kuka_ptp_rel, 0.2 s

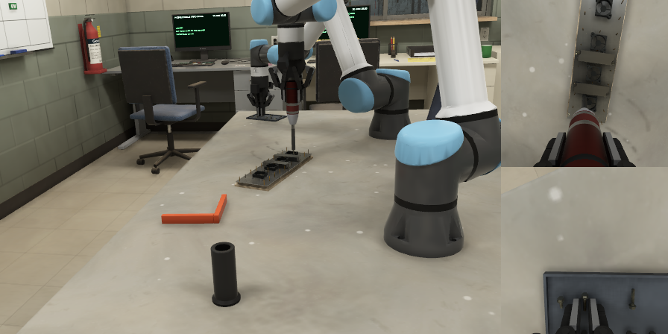R joints -44 29 104 132 89 -113, 580 -733 28, 1 2 -100, -93 37 0, 8. L joints 45 14 95 109 90 -55, 370 -80 212, 0 -1 -100, 98 -18 0, 36. Camera 209 1367 463, 19 -93 -31, -98 -18 -5

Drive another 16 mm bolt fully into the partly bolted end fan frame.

R: PTP_REL {A1 0.02, A2 0.02, A3 0.02, A4 0.05, A5 0.05, A6 0.03}
R: GRIP(10.9)
L: PTP_REL {A1 0.00, A2 0.02, A3 0.06, A4 0.08, A5 0.00, A6 0.00}
L: GRIP(26.7)
